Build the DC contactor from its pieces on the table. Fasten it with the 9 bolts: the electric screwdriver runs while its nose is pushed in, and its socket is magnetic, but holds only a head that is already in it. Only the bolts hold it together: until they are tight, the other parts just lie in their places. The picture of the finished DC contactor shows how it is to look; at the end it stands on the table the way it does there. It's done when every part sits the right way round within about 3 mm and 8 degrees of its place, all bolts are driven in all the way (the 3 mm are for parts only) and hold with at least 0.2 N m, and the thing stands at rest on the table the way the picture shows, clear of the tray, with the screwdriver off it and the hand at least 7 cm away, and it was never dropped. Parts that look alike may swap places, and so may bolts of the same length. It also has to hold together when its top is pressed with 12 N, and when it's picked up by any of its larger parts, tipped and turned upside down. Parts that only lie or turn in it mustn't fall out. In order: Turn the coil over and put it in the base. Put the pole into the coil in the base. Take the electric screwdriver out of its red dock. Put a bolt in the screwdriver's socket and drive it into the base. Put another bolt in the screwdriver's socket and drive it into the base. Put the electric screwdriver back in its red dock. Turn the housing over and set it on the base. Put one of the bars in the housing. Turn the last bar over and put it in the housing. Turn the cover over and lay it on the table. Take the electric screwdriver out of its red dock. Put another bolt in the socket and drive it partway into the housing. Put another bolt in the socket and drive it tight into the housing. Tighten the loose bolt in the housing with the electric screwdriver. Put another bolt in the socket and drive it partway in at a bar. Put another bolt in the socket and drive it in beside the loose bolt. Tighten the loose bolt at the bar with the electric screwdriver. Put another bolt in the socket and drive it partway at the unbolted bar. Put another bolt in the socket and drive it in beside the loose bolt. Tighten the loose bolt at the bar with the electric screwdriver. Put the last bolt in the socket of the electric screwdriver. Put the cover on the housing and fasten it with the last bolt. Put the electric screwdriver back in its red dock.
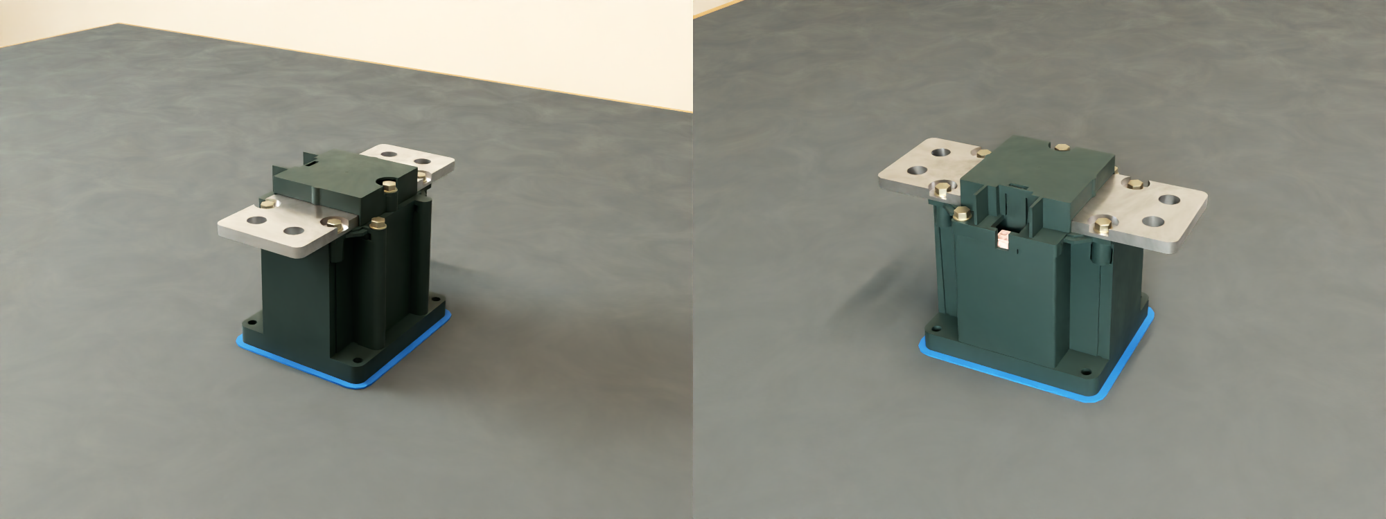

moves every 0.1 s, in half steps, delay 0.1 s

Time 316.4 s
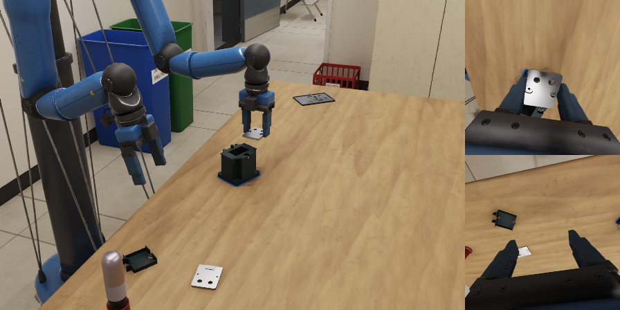C528 R448645501523597491536500593089e371616548 L513657581501600499580499440055e446611624

L486504483500526500500
L493502492500516500500
L497500497
hold
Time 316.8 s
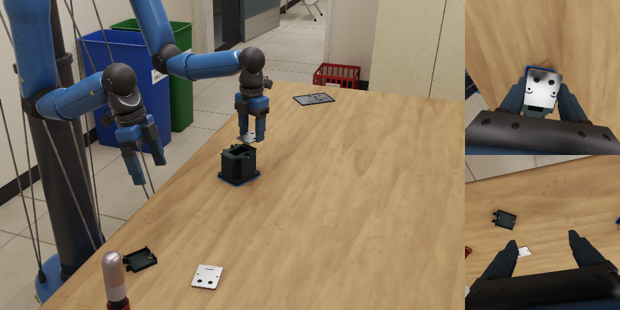C528 R448645502523597491536500593089e371616548 L510658578501600499568499427055e446611624

hold
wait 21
L498500501
L498506499
L498514499
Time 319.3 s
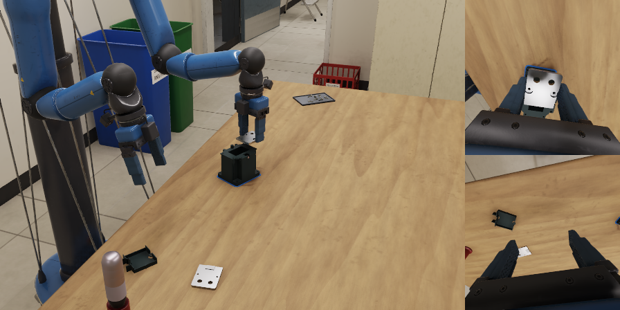C528 R448645502523597491536500593089e371616548 L510659578501600499568499427055e445611624

L496522501
L496522501
L498514499
L498508499
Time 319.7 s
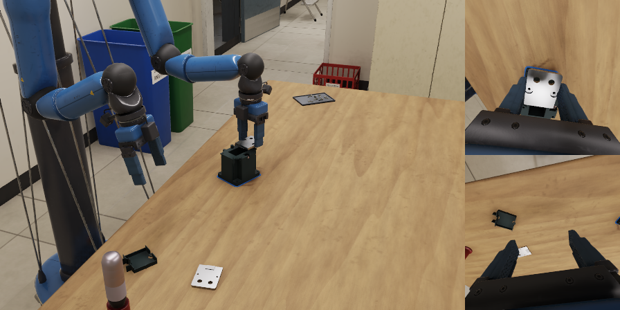C528 R448645502523597491536500593089e371616548 L509663577500600499568499427055e445612624

hold
hold
hold
hold
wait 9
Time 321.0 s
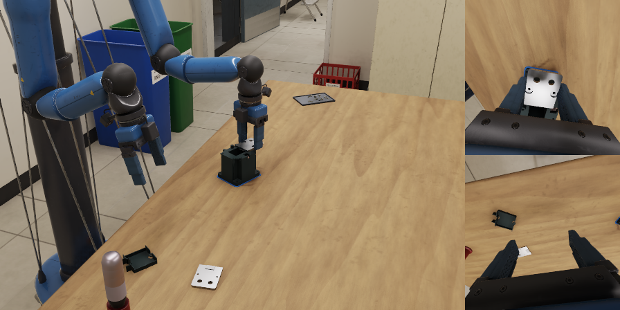C528 R448645502523597491536500593089e371616548 L509664577500600499568499427055e444612624

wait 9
L502498499
hold
hold
hold
hold
hold
hold
L498498501
hold
hold
hold
hold
hold
L500498500500500500514
L500500500500500500511
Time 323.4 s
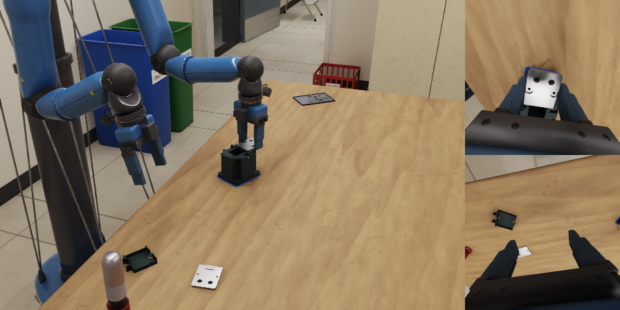C528 R448645502523597491536500593089e371616548 L509664577500600499568499427055e445612624

hold
hold
hold
L498496501
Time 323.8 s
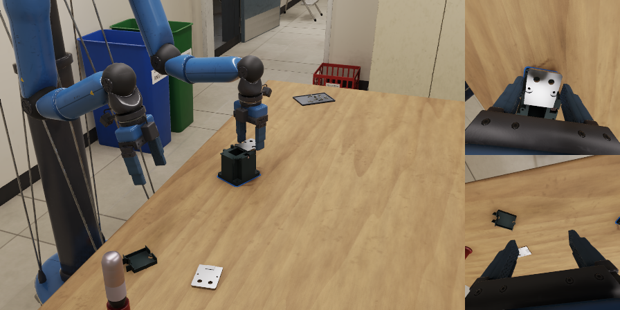C528 R448645502523597491536500593089e371616548 L509664577501600499568499427066e445612624

L498490501
L500474500
L500456500
L502452499
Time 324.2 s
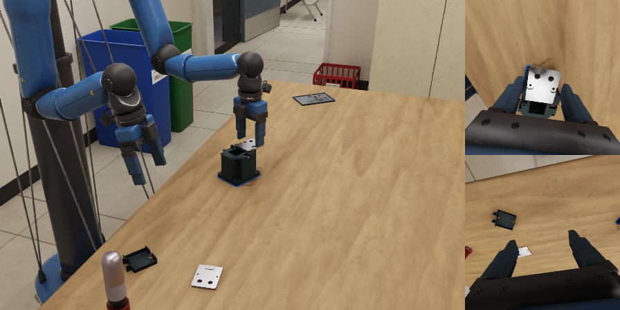C528 R448645502523597491536500593089e371616548 L509660577501600499568499427066e445612624

L502460499
L500476500
L500490500
hold
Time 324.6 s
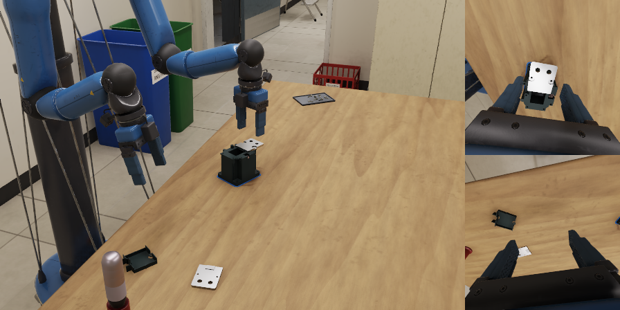C528 R448645502523597491536500593089e371616548 L509653577501600499568499427066e446611623

hold
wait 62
R499500498 L498500501500498500500
R506500492500502500500 L497498505500492500500
R514502483501504502503 L496494514498486501500
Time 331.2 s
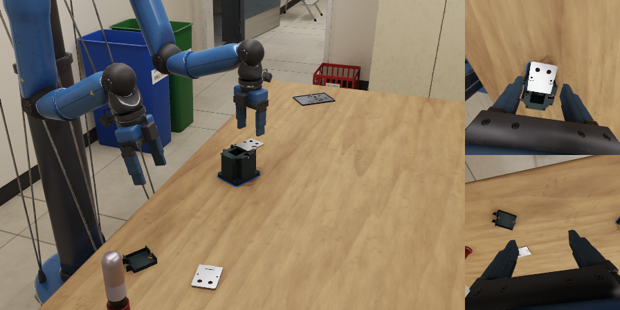C528 R448645501523597491536500593089e372616548 L509653577500600499569499428066e446611623

R524504470502508506500 L493492525496474499500
R535506456504510507500 L489490533493462498500
R544508440505514511500 L486484544493450498500
R555510429506516513495 L485482553491440499500
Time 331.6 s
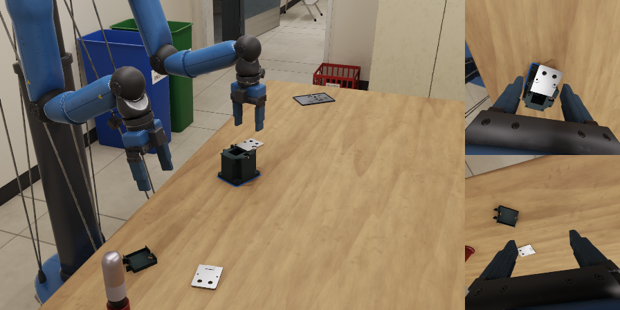C528 R454647493518598493542499591092e384617539 L507651584502600495584496446066e441613629

R562508422506518513500 L485480555489434499500
R563506420505518511500 L485480555491432499500
R560506423505516511505 L484480557491432499500
R554506429505516511500 L484480557489432499500
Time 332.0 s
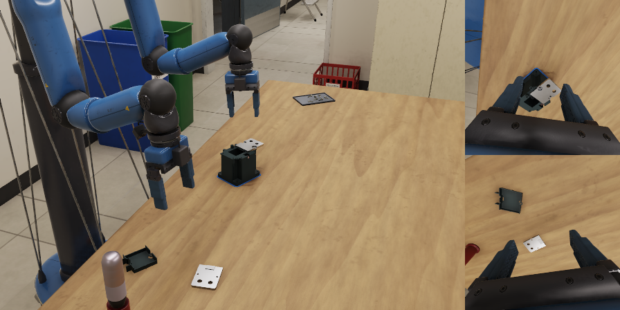C528 R468649476507600496554499584087e404612523 L504646596507599489600492495066e432616636

R548504439505516509500 L485478559489432499500
R541504450504512507500 L485478561491432499500
R529502464502508506500 L483480560491432499500
R516500478501506504500 L483482560491434499500
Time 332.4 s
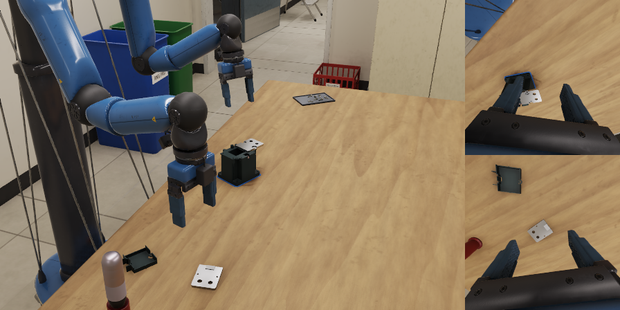C528 R477650464500600500562500578087e415605514 L501642608514598487591492541066e425617640

R508498491 L485480561491434499500
L487480559491438499500
L487484548493446498500
L488488537496456499500
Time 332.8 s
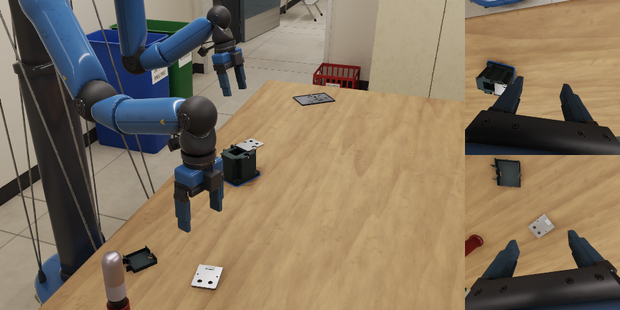C528 R479650461498600500564501576087e418603511 L498637621522597488560497580066e416617643

L493492525496470499500
L496494516498482499500
L499498509500490500500
hold
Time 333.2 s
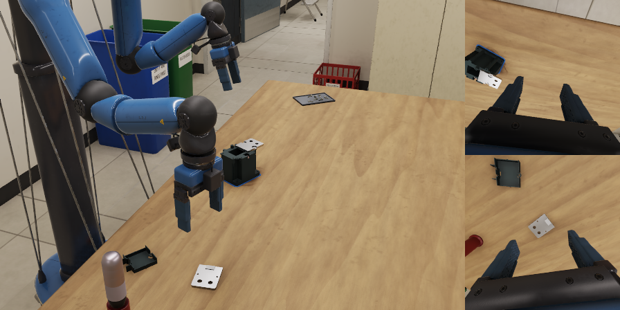C528 R479650461499600500564501577087e418603511 L496635627525596490538499593066e412617643

hold
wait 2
R500504500 L500504500
R500518500e498518501 L500518500e500518500
R500534500e500538500 L500534500e502538499
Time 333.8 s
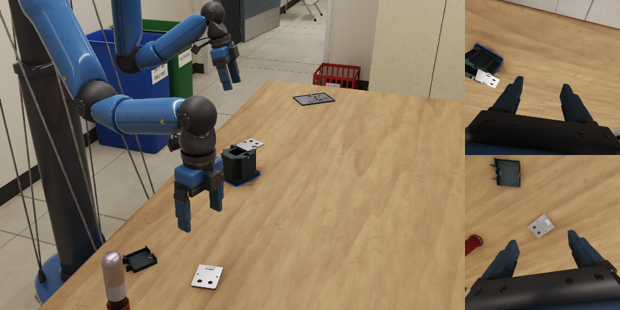C528 R479650461499600500564501577087e418603511 L496636628525596491536499593066e412617643

R500542500e500546500 L500540500e502546499
R502536499e500540500 L500536500e502540499
R500524500 L500526500e500528500
hold
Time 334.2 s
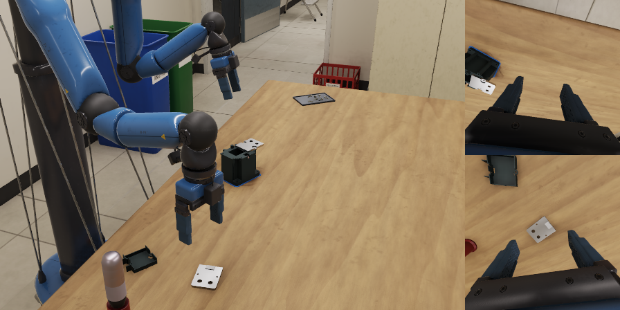C528 R479659461499600500564501577087e418612511 L496644628525596491536499593066e412625643

hold
R498500501
hold
hold
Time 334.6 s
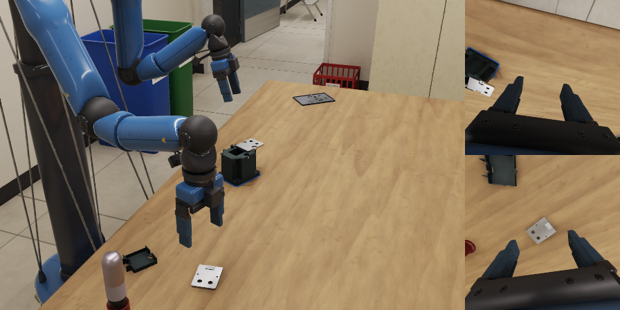C528 R479660461499600500564501577087e418613511 L496645628525596491536499593066e412627643

hold
hold
hold
hold
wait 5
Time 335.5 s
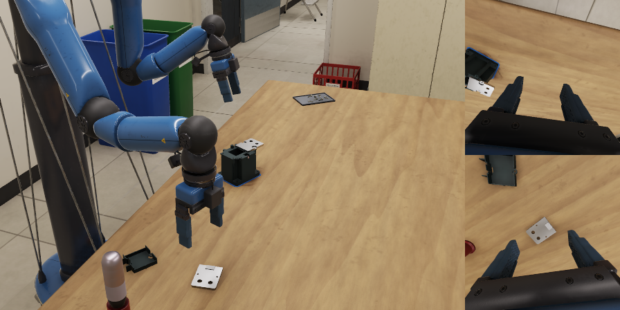C528 R479660461499600500564501577087e418613511 L496645628525596491536499593066e412627643

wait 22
R500502500500498500500
R501510498500492500500
R504520493500484500500
R507536488499472498500
R507550483499462498500
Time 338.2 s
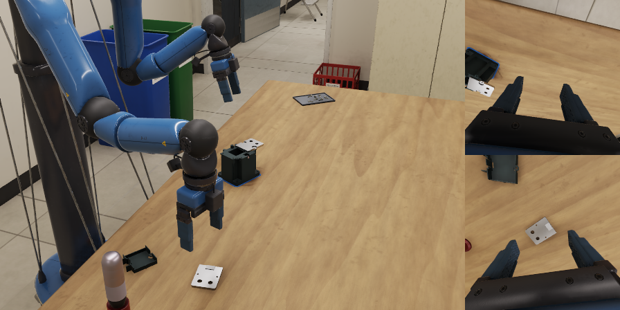C528 R480662460499600500559501581087e418613510 L496645628525596491536499593066e412627643

R507556481500458500500
R507554483500458500500
R507542488500468500500
R504526493499480498500
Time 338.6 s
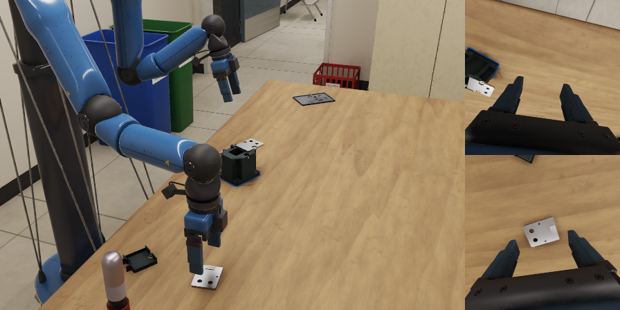C528 R481674457499600501532500595087e421610508 L496645628525596491536499593066e412627643

R501510496499490498500
hold
hold
R501500502500500500500
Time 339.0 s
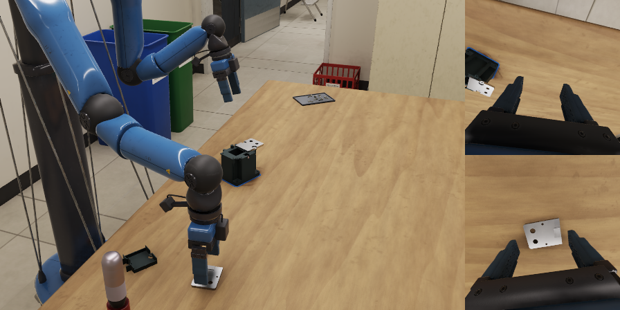C528 R482678455500600501522499598087e421609507 L496645628525596491536499593066e412627643

hold
hold
hold
hold
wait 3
